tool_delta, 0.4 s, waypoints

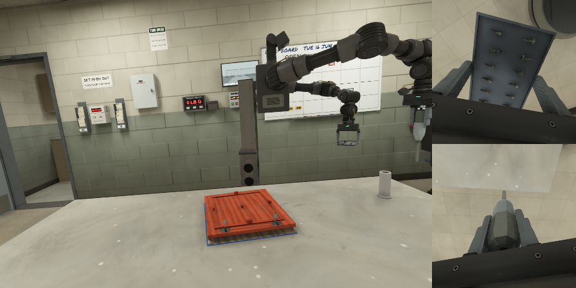R 846 125 849, -1 100 0, -27 -1 96, 34. L 839 279 1304, -1 100 0, -75 -1 66, 96. Base. Camera 428, -1 16 99, 100 9 0

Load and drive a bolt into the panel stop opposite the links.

R513498492501499500490 L508501493501500501490 B510500488
